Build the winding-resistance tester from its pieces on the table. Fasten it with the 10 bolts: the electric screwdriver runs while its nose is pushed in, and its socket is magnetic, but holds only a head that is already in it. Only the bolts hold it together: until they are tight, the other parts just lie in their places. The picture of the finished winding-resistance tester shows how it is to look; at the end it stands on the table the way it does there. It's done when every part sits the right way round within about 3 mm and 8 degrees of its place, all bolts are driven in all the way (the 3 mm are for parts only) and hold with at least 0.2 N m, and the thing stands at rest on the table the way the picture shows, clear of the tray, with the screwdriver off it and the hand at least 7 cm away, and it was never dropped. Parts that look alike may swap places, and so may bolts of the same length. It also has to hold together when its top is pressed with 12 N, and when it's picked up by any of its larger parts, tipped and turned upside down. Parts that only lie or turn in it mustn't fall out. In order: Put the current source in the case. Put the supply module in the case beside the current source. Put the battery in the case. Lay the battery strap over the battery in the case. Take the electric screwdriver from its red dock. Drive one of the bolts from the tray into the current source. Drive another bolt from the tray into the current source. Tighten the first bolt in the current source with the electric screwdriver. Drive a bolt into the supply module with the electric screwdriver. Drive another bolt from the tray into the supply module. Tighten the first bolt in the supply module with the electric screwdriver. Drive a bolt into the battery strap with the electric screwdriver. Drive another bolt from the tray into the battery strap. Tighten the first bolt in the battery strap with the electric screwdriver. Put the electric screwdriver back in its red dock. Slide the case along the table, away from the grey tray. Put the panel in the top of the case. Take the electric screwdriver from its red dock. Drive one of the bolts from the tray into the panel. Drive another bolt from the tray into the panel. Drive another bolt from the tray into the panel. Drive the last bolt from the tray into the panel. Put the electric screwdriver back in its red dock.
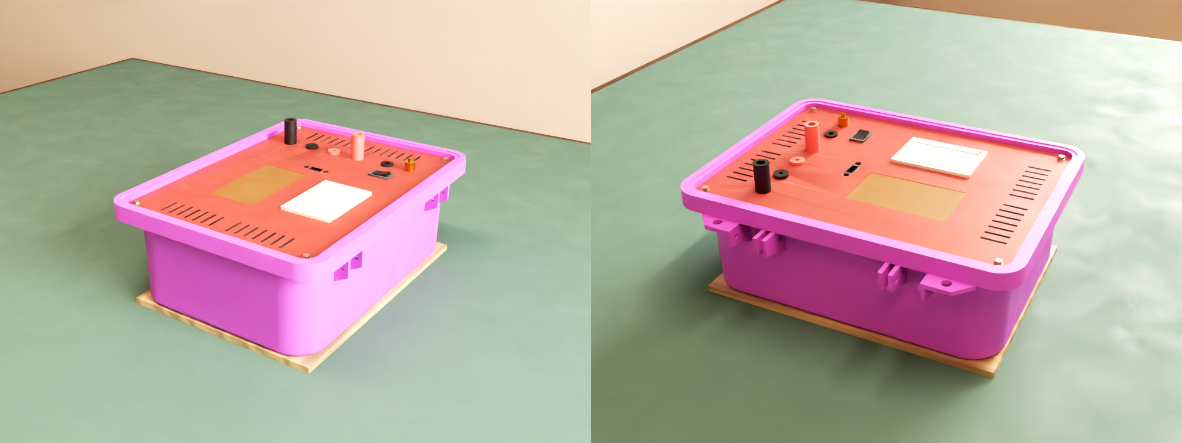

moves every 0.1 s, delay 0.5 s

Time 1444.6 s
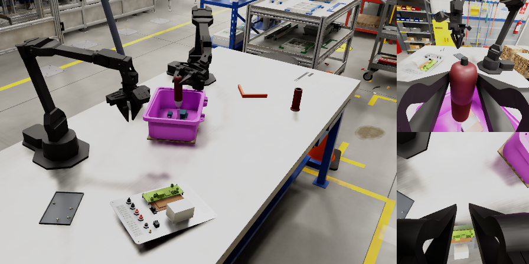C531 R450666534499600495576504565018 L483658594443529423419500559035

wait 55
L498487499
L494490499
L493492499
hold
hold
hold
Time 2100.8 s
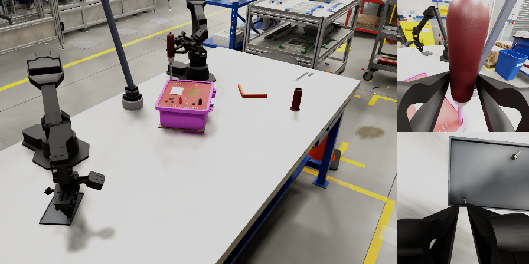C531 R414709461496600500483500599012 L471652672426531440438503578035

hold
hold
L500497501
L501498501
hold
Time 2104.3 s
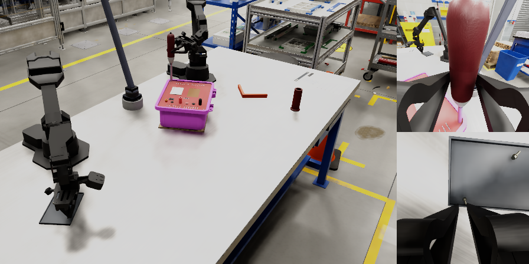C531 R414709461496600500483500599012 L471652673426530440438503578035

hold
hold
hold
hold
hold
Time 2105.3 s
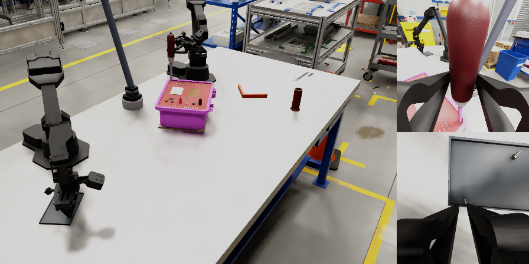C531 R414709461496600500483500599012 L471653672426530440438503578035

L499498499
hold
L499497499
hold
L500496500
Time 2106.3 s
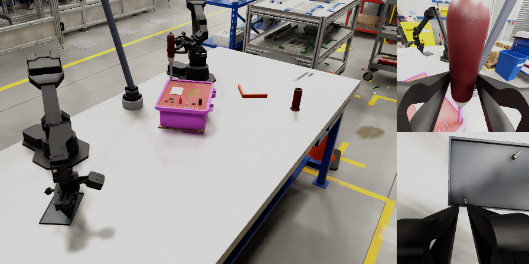C531 R414709461496600500483500599012 L472653672426530440438503578035

hold
hold
hold
hold
hold
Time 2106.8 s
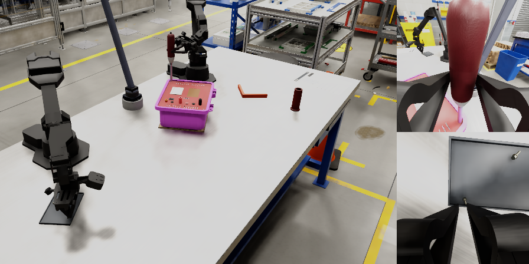C531 R414709461496600500483500599012 L472652673426530440438503578035

hold
hold
hold
hold
hold
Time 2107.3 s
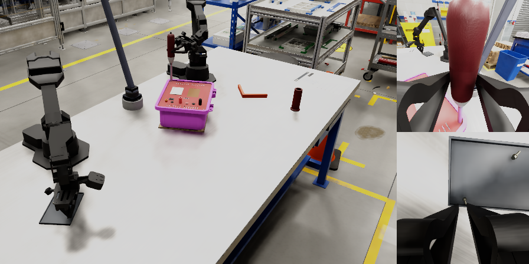C531 R414709461496600500483500599012 L472652673426530440438503578035

hold
hold
hold
hold
hold
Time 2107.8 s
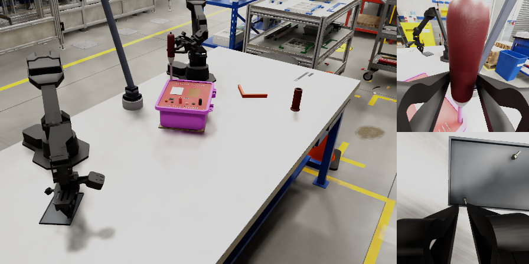C531 R414709461496600500483500599012 L472652673426530440438503578035

hold
hold
hold
hold
hold
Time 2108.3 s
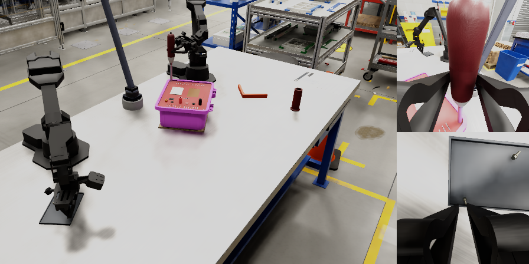C531 R414709461496600500483500599012 L472652673426530440438503578035

hold
hold
hold
hold
hold
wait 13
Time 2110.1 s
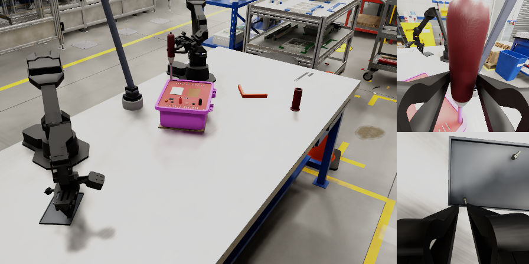C531 R414709461496600500483500599012 L472652673426530440438503578035

hold
hold
hold
hold
hold
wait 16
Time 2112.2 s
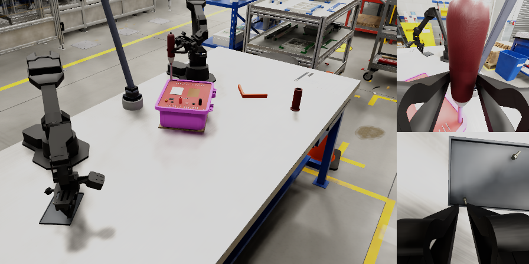C531 R414709461496600500483500599012 L472652673426530440438503578035

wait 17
L499497500
L499495498
L499492497
L499489495
L499488495
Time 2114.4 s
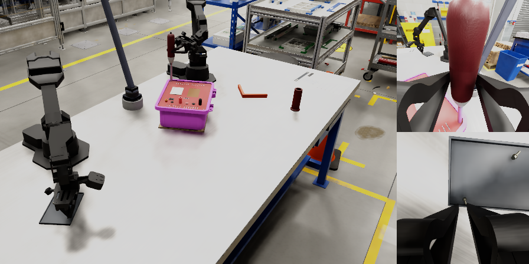C531 R414709461496600500483500599012 L472652673426530440438503578035

hold
L499488496
hold
hold
hold
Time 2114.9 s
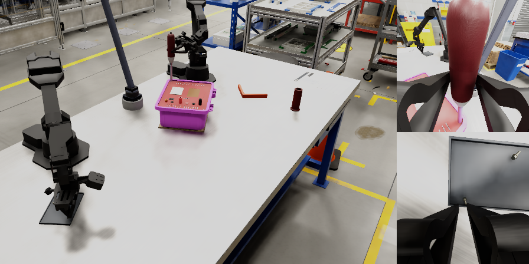C531 R414709461496600500483500599012 L472652672426530440438502578035

hold
hold
hold
hold
hold
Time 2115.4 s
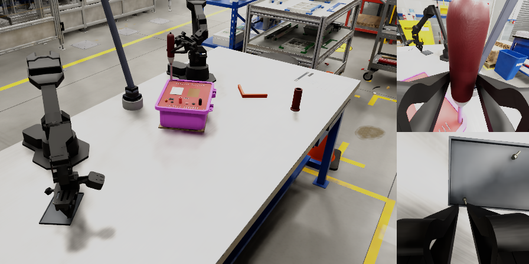C531 R414709461496600500483500599012 L471652672426532441438502578035

hold
hold
hold
hold
hold
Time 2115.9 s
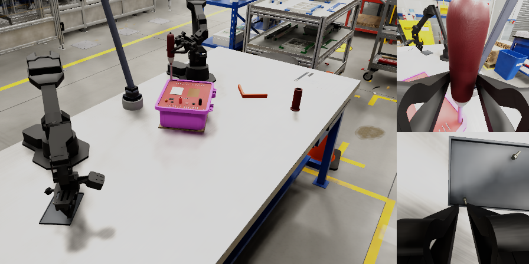C531 R414709461496600500483500599012 L471652672426532441438502578035

hold
hold
hold
hold
hold
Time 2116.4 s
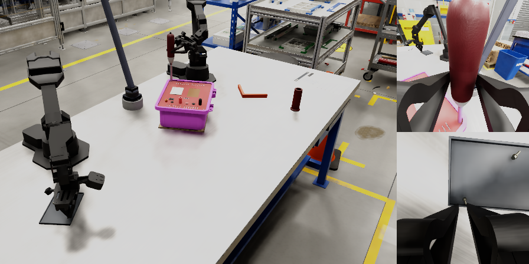C531 R414709461496600500483500599012 L471652672426532441438502578035

hold
hold
hold
hold
hold
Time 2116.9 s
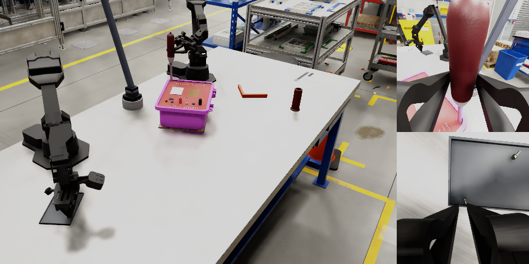C531 R414709461496600500483500599012 L471652672426532441438502578035

hold
hold
hold
hold
hold
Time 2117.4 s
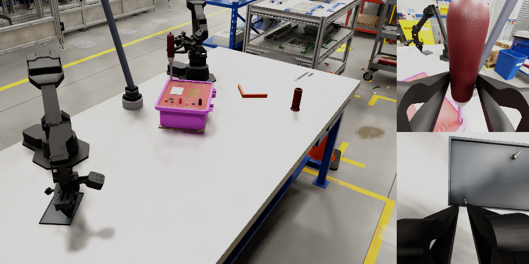C531 R414709461496600500483500599012 L471652672426532441438502578035

hold
hold
hold
hold
hold
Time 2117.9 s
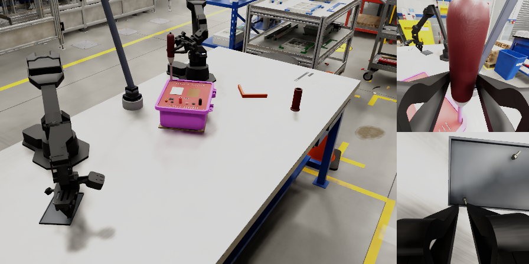C531 R414709461496600500483500599012 L471652672426532441438502578035

hold
hold
hold
hold
hold
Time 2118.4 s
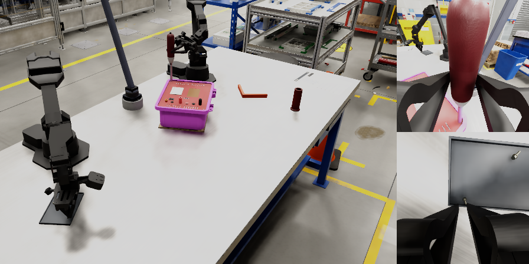C531 R414709461496600500483500599012 L471652672426532441438502578035

hold
hold
hold
hold
hold
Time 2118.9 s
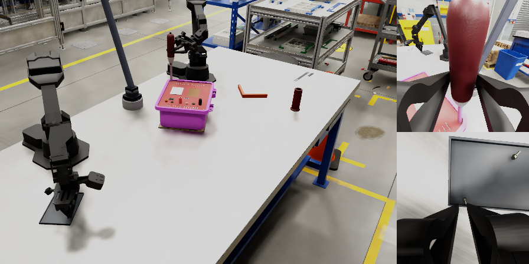C531 R414709461496600500483500599012 L471652672426532441438502578035

hold
hold
hold
hold
hold
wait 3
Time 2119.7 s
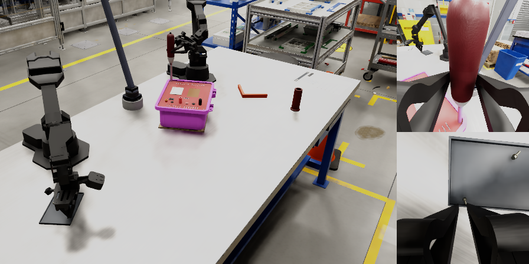C531 R414709461496600500483500599012 L471652672426532441438502578035

hold
hold
hold
hold
hold
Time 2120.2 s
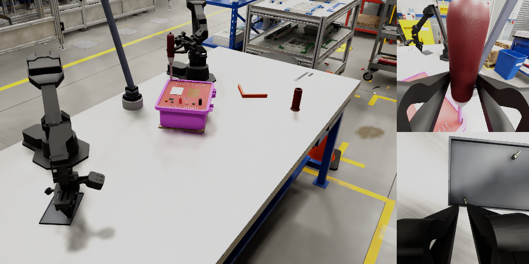C531 R414709461496600500483500599012 L471652672426532441438502578035

hold
hold
hold
hold
hold
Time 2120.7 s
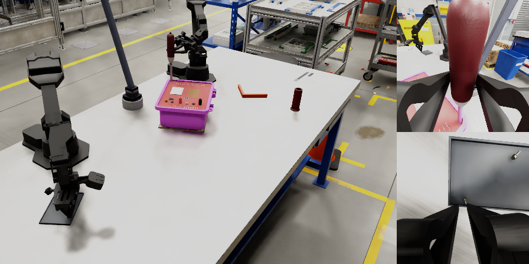C531 R414709461496600500483500599012 L471652672426532441438502578035

hold
hold
hold
hold
hold
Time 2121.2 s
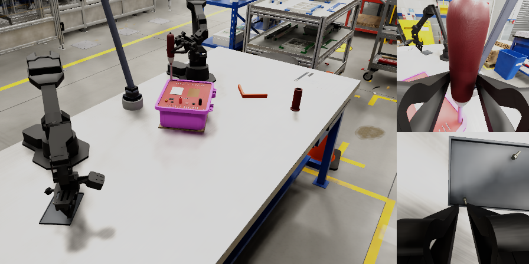C531 R414709461496600500483500599012 L471652672426532441438502578035

hold
hold
hold
hold
hold
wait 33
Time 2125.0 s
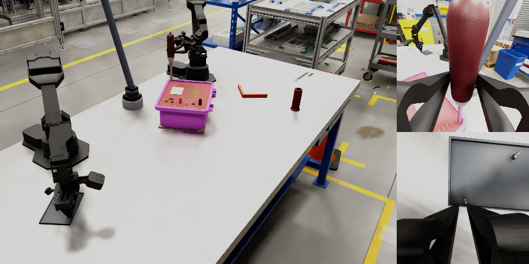C531 R414709461496600500483500599012 L471652672426532441438502579035

hold
hold
hold
hold
hold
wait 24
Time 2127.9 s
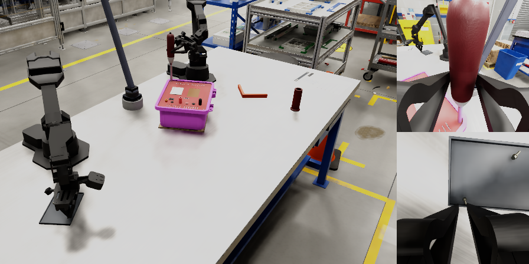C531 R414709461496600500483500599012 L471652672426532441438502579035

hold
hold
hold
hold
hold
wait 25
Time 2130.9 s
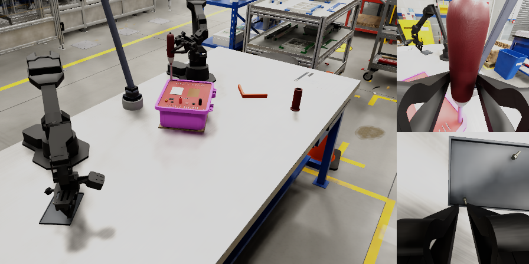C531 R414709461496600500483500599012 L471652672426532441438502579035

hold
hold
hold
hold
hold
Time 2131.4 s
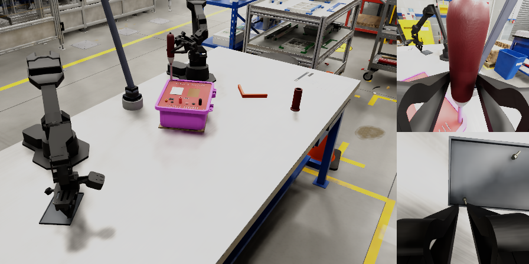C531 R414709461496600500483500599012 L471652672426532441438502579035

hold
hold
hold
hold
hold
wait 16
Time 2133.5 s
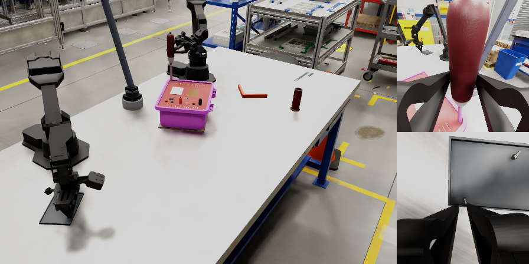C531 R414709461496600500483500599012 L471652672426532441438502579035

hold
hold
hold
hold
hold
